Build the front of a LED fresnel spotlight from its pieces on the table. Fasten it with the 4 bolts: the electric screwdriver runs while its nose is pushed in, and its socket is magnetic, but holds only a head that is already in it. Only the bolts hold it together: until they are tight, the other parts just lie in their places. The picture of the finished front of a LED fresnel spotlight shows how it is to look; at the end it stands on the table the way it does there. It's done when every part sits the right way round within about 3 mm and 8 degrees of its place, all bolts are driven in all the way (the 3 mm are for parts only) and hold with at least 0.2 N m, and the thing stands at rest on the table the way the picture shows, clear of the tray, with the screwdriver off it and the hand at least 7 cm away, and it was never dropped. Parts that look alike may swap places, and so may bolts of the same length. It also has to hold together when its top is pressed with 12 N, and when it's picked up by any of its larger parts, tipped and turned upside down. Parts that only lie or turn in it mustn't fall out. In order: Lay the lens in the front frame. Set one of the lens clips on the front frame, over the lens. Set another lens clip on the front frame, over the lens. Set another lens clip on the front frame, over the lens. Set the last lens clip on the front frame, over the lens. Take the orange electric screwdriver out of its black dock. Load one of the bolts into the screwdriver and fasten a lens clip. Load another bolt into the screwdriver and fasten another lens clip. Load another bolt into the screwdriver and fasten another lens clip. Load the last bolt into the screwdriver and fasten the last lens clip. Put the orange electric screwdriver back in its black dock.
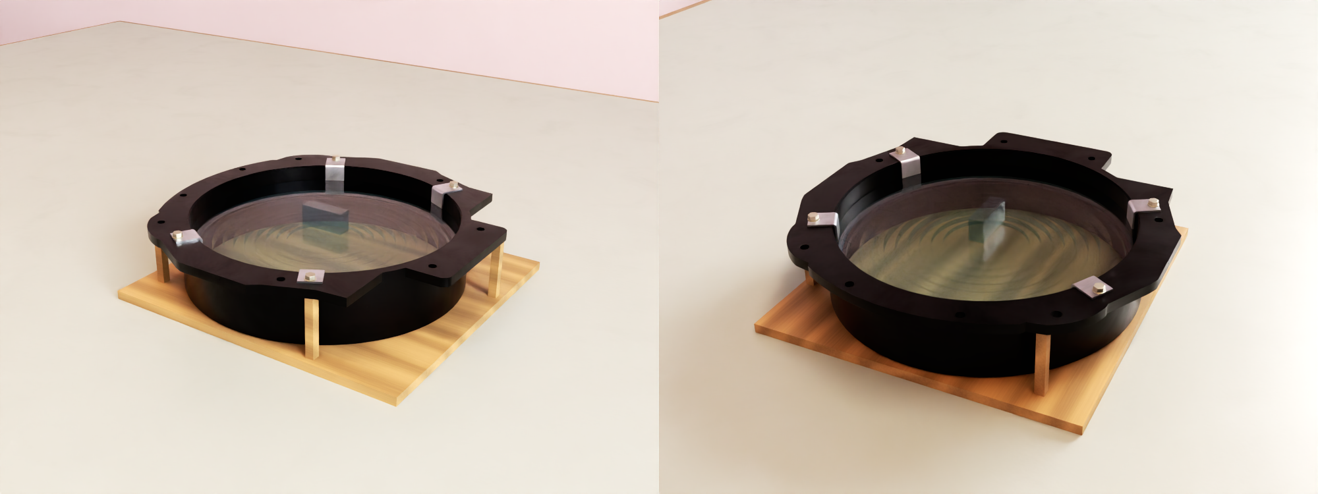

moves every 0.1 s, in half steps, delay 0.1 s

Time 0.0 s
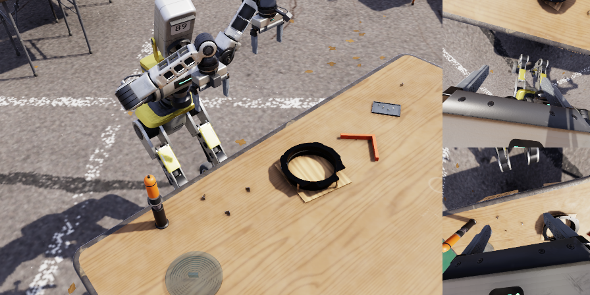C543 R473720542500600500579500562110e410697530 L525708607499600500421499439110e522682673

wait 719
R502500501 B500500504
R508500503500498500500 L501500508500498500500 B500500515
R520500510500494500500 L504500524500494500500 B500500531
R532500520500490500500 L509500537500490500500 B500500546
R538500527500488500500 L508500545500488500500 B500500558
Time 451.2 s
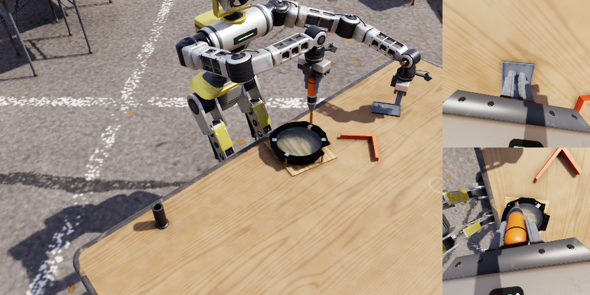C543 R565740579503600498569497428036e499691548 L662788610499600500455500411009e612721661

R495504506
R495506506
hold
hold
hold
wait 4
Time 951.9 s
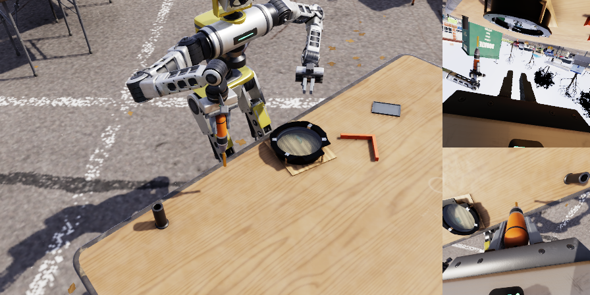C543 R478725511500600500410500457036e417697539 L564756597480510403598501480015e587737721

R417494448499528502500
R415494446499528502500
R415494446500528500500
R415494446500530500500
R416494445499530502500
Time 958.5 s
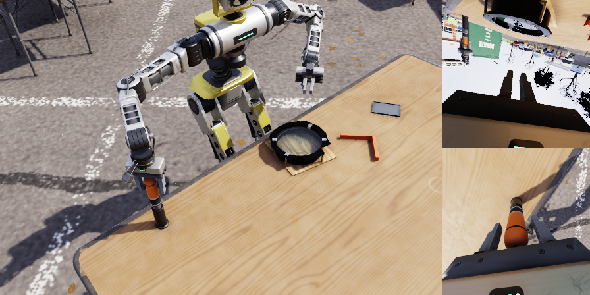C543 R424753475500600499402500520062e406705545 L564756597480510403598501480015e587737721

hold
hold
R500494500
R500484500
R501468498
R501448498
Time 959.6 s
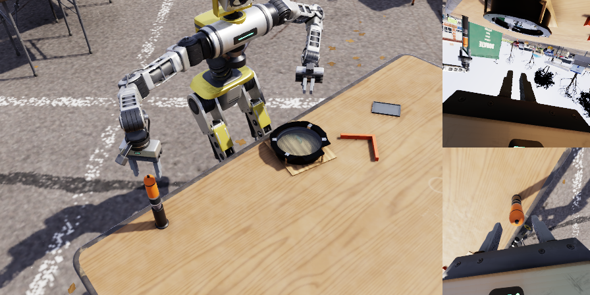C543 R424734475500600499402501520062e409701543 L564756597480510403598501480015e587737721

hold
R500498500
hold
hold
hold
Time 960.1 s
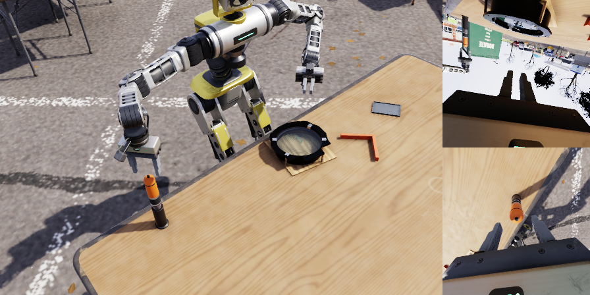C543 R424731475500600499402500521062e410700543 L564756597480510403598501480015e587737721

hold
hold
hold
hold
hold
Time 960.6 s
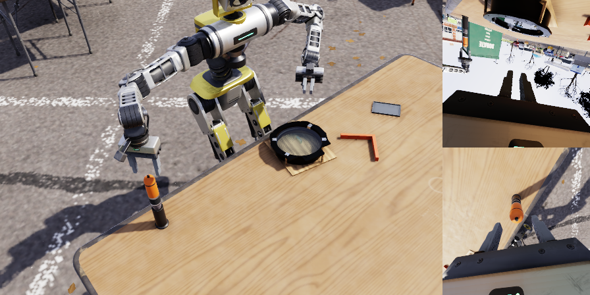C543 R424731475500600499402500520062e410700543 L564756597480510403598501480015e587737721

done
